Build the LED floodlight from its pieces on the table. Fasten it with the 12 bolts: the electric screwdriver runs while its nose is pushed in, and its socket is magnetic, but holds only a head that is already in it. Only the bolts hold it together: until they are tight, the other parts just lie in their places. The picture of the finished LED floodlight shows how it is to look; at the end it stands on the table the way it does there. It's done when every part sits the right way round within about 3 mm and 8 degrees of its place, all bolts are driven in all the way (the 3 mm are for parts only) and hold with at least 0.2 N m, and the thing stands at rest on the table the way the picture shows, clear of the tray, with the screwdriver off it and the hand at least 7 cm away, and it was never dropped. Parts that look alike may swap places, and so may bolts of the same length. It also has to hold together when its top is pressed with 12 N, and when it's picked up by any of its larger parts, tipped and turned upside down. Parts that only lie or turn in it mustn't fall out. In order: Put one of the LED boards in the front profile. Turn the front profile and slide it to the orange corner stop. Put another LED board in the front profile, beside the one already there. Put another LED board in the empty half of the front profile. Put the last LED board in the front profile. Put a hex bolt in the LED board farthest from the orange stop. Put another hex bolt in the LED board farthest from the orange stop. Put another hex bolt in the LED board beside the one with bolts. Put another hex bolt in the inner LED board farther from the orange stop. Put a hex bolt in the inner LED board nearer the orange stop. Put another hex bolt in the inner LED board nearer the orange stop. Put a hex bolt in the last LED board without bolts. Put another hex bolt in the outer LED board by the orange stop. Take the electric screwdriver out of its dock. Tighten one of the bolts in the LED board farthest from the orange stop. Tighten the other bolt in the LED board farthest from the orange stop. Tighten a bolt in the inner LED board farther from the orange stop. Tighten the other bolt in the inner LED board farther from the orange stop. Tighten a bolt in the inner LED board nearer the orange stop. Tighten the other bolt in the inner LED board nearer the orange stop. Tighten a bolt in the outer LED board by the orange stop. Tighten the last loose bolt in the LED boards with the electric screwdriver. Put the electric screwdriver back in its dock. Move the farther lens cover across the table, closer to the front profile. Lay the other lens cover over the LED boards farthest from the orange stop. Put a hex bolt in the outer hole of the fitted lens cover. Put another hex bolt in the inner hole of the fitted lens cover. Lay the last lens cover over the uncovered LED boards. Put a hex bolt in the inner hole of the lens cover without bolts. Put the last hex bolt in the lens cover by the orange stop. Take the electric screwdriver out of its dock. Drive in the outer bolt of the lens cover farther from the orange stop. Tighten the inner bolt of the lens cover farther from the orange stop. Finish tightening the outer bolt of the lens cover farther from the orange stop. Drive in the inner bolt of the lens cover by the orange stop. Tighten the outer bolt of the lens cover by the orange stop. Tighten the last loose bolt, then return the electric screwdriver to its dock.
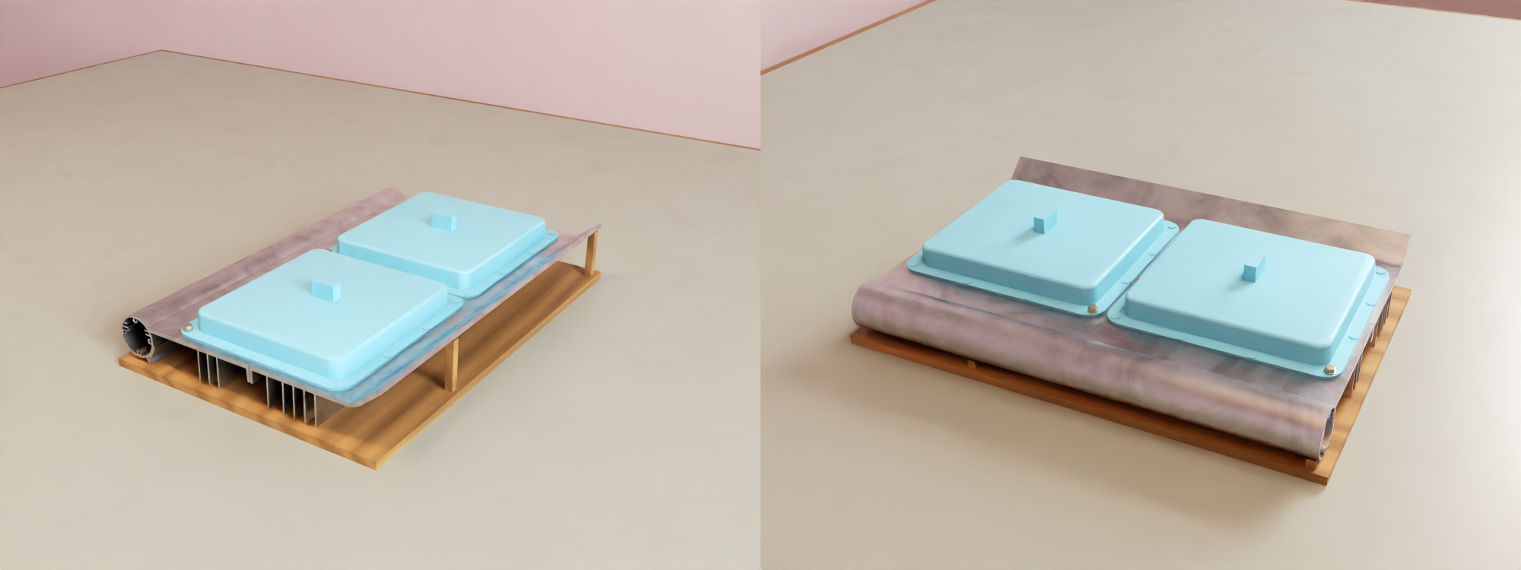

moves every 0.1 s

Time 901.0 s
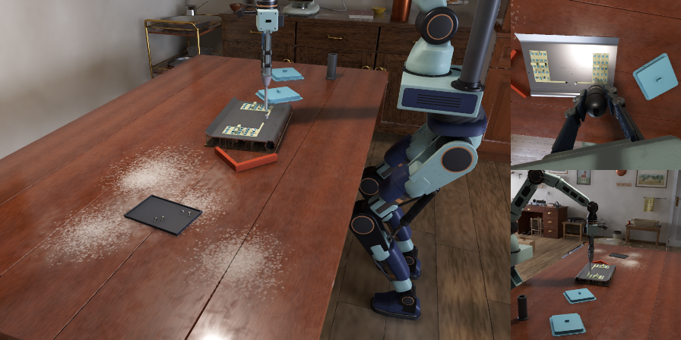C529 R508595584499600500496500600036e586484584

hold
hold
hold
hold
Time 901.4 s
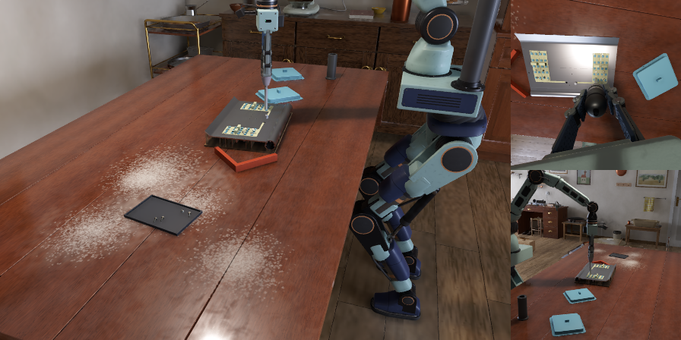C529 R508595584499600500496500600036e586484584

hold
hold
hold
hold
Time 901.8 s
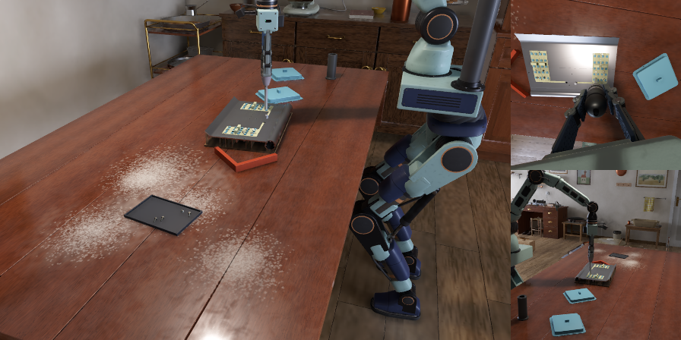C529 R508595584499600500496500600036e586484584

hold
hold
hold
hold
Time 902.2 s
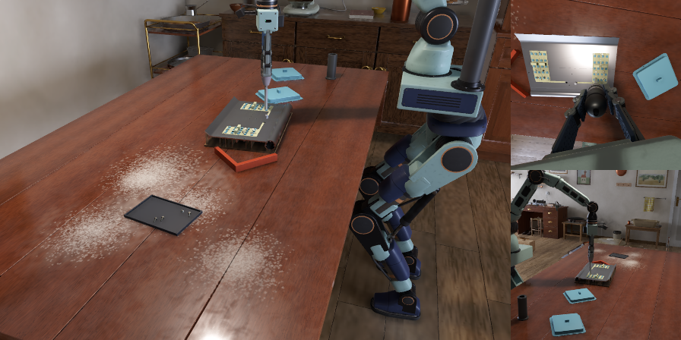C529 R508595584499600500496500600036e586484584

hold
hold
hold
hold
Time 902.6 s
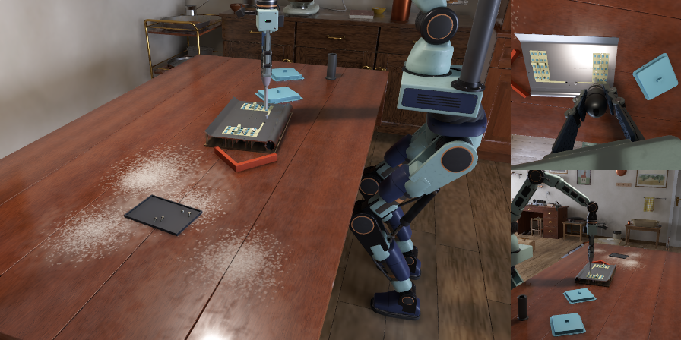C529 R508595584499600500496500600036e586484584

hold
hold
hold
hold
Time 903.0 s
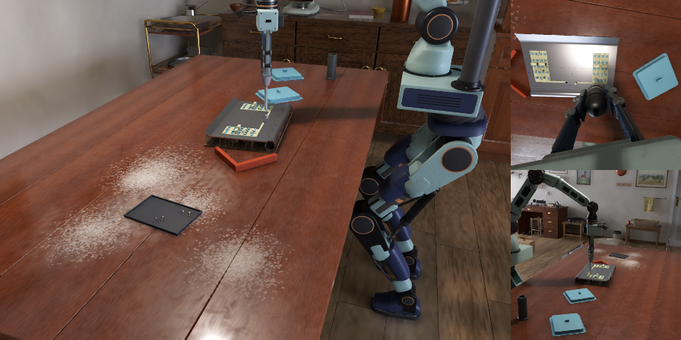C529 R508595584499600500496500600036e586484584

hold
hold
hold
hold
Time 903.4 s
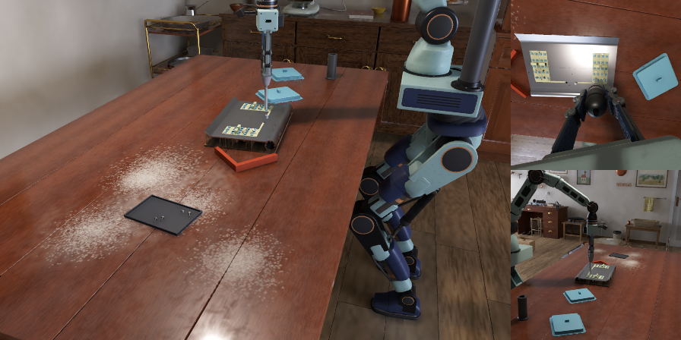C529 R508595584499600500496500600036e586484584

hold
hold
hold
hold
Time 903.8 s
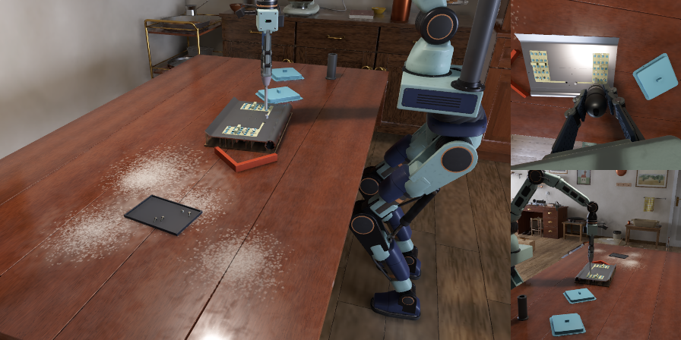C529 R508595584499600500496500600036e586484584

hold
hold
hold
hold
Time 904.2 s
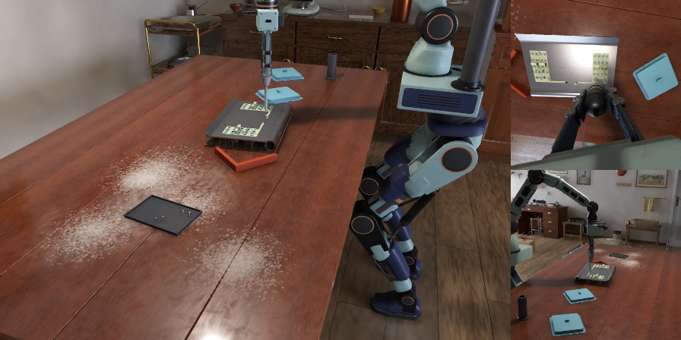C529 R508595584499600500496500600036e586484584

R500504500
R500500500
R501496500
R501492500
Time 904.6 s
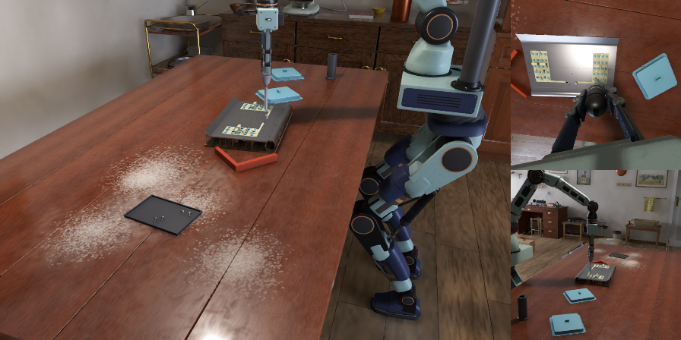C529 R508594584499600500496500600036e587484584

R500488500
R499481497
R497479490
R495478477
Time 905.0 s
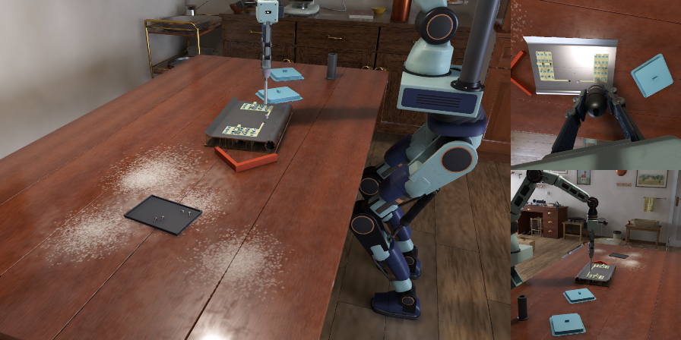C529 R508588582499600500496500600036e589483582

R491478465
R488483456
R487490453
R486496452
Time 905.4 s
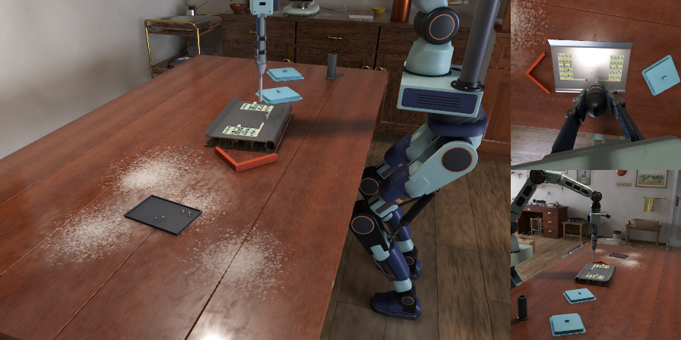C529 R502580565499600501496499600036e586484577

R486502452
R487509454
R488515459
R491517470
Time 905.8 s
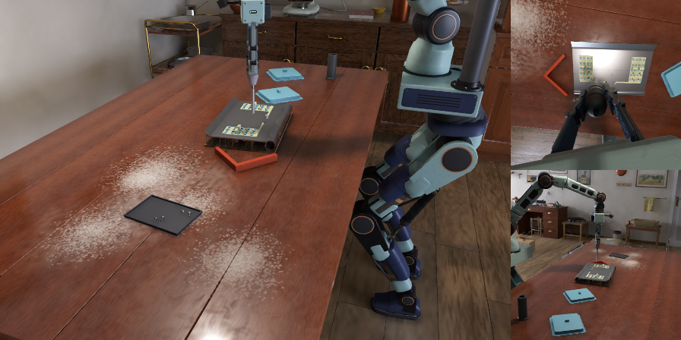C529 R496584545499600501496499600036e578491569

R495517482
R498514492
R500511497
hold
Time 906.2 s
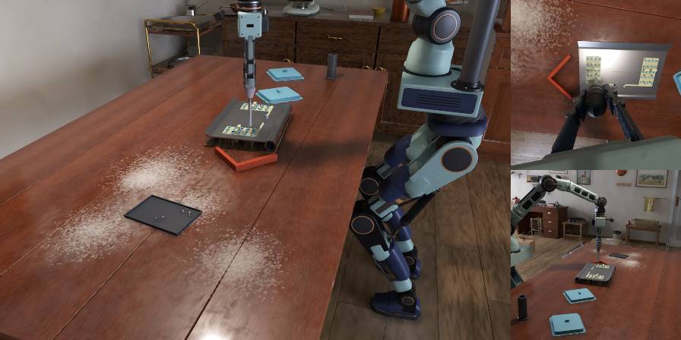C529 R494591540499600500496500600036e575494566

hold
hold
hold
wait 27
R500500500
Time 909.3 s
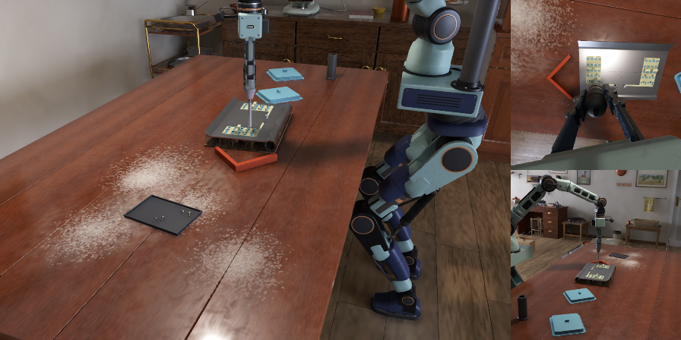C529 R494591540499600500496500600036e575494566

R499501495504500498500
R498502488510500496500
R497503483513500495500
R497503482513500495500
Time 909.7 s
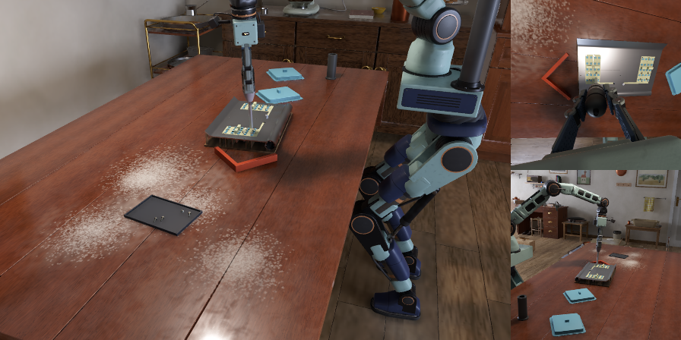C529 R493592535506599514496486599036e570501559

R497503486511500496500
R498503490508500497500
R500501495
R500499498501500500500
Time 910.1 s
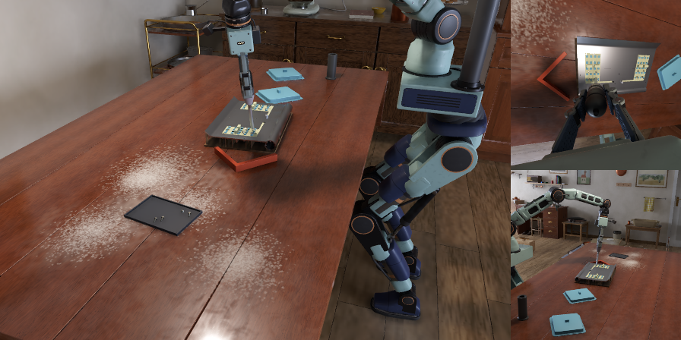C529 R493593531510597523495477597036e565510550

hold
hold
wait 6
R501499499
R502499499
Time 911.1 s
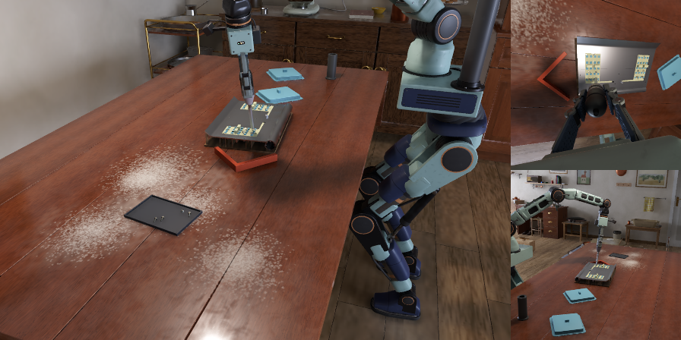C529 R493593531510597524495477597036e565510550

hold
hold
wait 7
R499499500500500499500
hold
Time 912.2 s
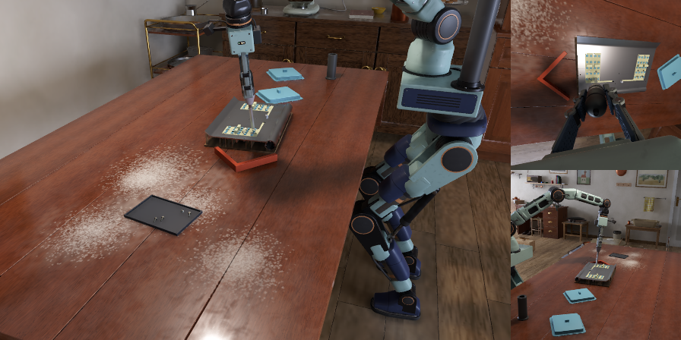C529 R493593531510597523495477597036e564511550

R499499500
hold
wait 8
R500500500
hold
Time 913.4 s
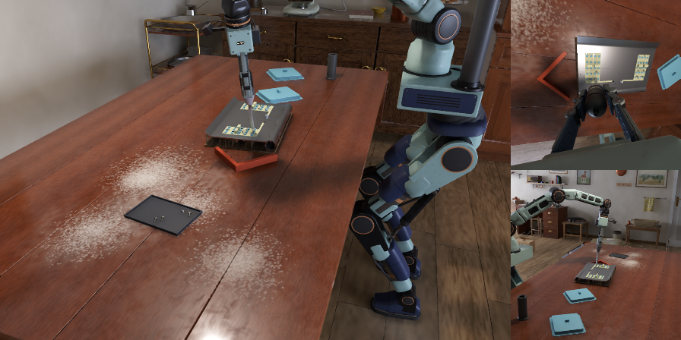C529 R493593531510597523495477597036e564511550

R500501501
R500501501
R500502501
hold
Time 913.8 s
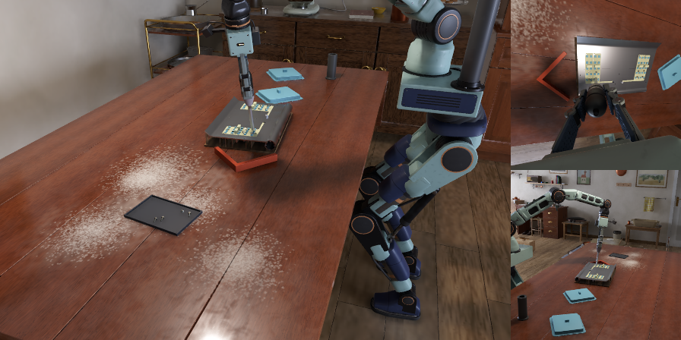C529 R492594531510597523495477597036e564511550

R501501500
R501501500500500500500
R501502500
hold
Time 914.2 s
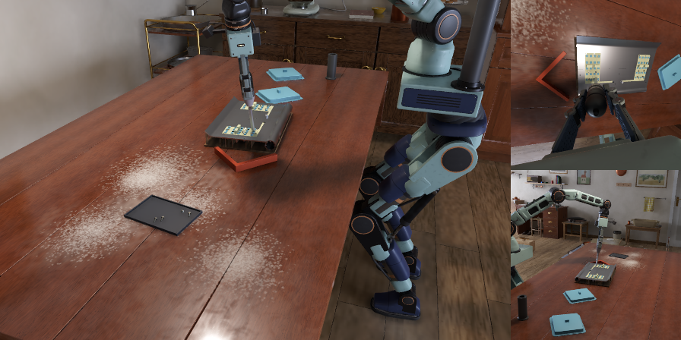C529 R493595531510597524495477597036e564511550

hold
hold
hold
hold
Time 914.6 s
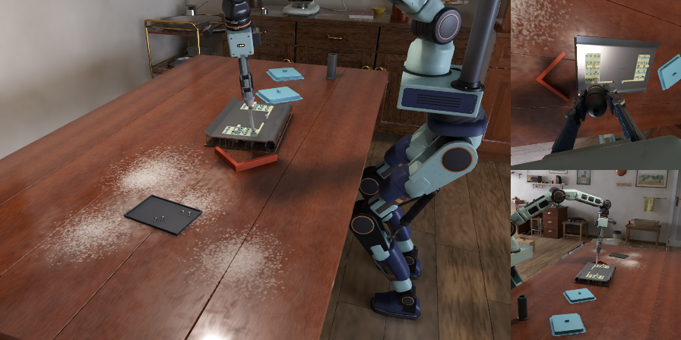C529 R493595531510597524495477597036e564511550

hold
hold
hold
hold
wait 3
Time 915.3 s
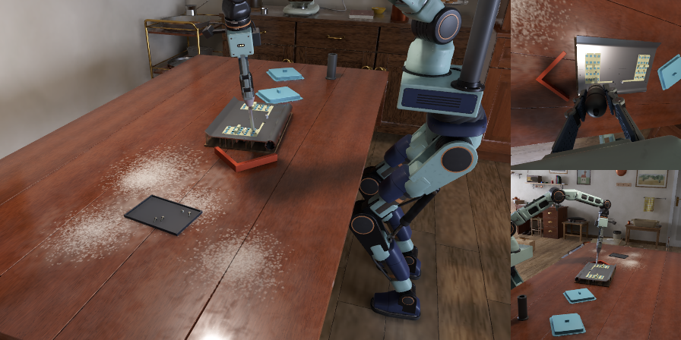C529 R493595531510597524495477597036e564511550

hold
hold
hold
hold
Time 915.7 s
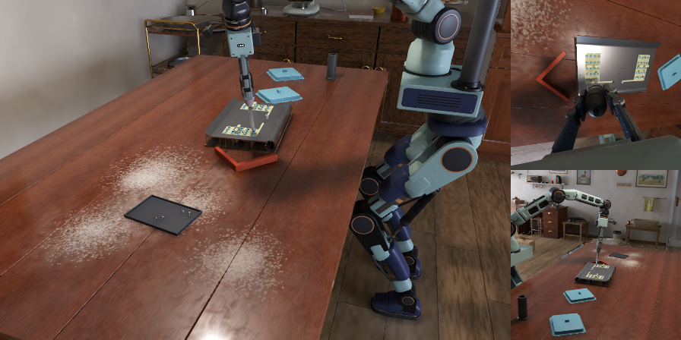C529 R493595531510597524495477597036e564511550

hold
R500501502499500500500
R503500507495500501500
R505498512491500503500
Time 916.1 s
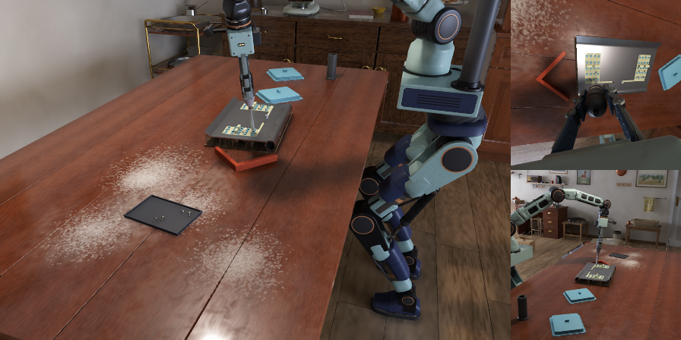C529 R493595533509597521495479598036e565509552

R506497514489500504500
R506497515489500504500
R506498514490500504500
R506498512491500504500
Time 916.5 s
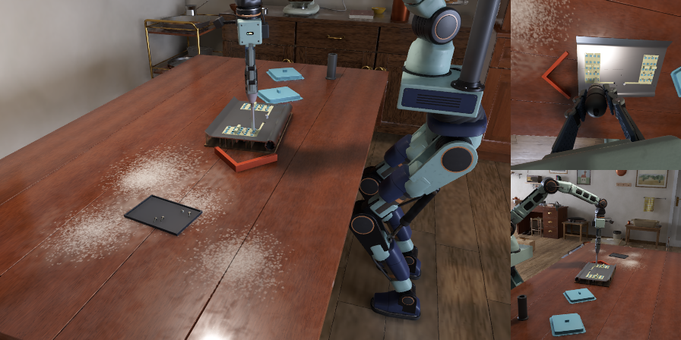C529 R496593539501600504496496600036e573496564

R504499507495500502500
R501499502
R500499500500500499500
hold
